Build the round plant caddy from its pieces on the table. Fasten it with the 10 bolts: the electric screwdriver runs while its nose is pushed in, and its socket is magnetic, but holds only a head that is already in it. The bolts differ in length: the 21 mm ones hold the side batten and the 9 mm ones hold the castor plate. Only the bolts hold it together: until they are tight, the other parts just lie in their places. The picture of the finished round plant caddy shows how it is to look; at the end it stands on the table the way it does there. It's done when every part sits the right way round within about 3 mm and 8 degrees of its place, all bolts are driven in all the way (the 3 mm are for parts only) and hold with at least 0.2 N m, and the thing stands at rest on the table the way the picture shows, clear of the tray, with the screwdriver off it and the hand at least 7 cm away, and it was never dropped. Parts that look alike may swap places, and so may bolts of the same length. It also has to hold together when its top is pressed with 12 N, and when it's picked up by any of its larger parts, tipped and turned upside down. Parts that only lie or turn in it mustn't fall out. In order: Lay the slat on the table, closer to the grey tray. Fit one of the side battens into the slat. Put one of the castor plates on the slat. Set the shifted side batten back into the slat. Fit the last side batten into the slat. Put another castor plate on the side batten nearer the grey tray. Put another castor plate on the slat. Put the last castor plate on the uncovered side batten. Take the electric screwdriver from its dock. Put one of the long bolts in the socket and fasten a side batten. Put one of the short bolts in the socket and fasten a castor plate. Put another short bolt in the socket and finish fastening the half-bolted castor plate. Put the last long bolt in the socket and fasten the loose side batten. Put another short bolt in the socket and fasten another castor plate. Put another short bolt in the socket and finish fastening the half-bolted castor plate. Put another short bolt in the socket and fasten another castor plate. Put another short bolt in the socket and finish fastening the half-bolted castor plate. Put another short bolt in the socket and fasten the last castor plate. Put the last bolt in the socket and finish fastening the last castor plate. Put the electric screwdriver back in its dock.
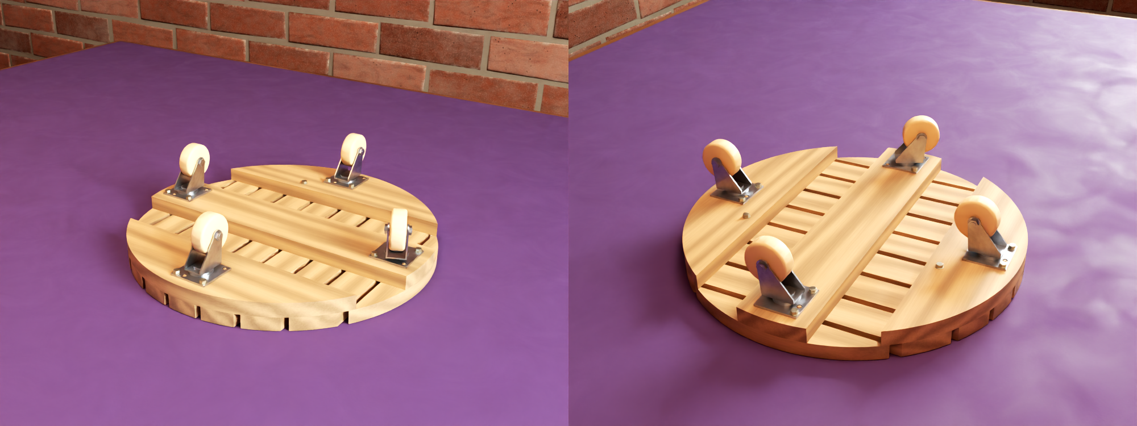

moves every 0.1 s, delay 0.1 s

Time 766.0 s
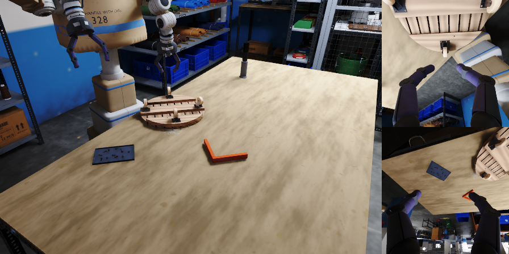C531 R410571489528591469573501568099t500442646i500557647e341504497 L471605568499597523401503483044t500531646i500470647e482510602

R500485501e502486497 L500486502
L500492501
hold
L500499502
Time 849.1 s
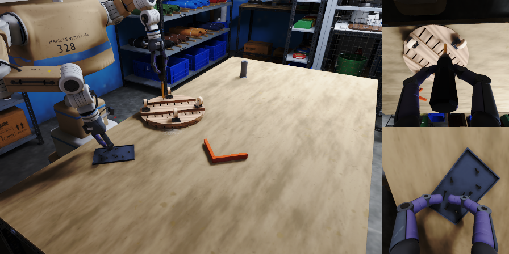C531 R419647458515598517574500433008t500487630i500512631e359566432 L464604558519597486553502585026t500520645i500478645e464516613

hold
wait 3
L498499500
hold
hold
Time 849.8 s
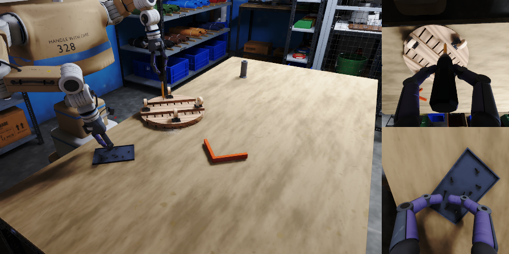C531 R418647458515598517574500433008t500487630i500512631e359566432 L464604558519597486553502585026t500520645i500478645e464516613

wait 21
L499498501
L499500501
L498501501
L498502500
L499501500
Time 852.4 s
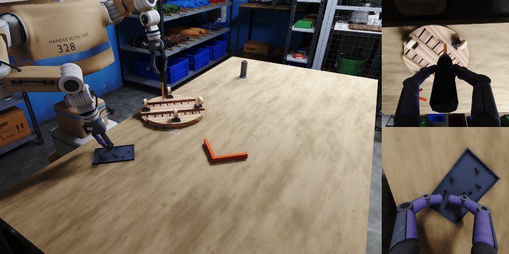C531 R418647458515598517574500433008t500487630i500512631e359566432 L464605558519597486553502585026t500520645i500478645e464516613

L499500501
hold
hold
hold
